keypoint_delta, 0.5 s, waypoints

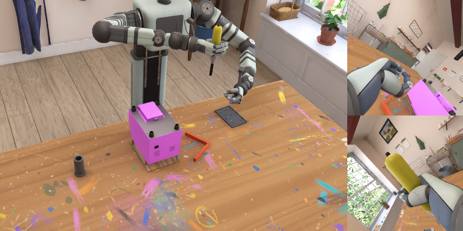R 258 734 1370, 94 -1 34, 34 -1 -94, 0, tips 13 37 102, 18 40 104, 6 39 103, -10 37 100. L 293 996 1377, -92 -6 -39, -39 2 92, 0, tips 15 -35 90, 16 -45 91, 6 -37 53, -9 -36 47. Base. Camera 1218, 4 63 78, 100 -7 0

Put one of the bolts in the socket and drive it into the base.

R500499500499502500499502500t506521490i497474481m498495496r500500500 L476503493517475465523475468t500495497i501505497m500500500r500500500 B500500500
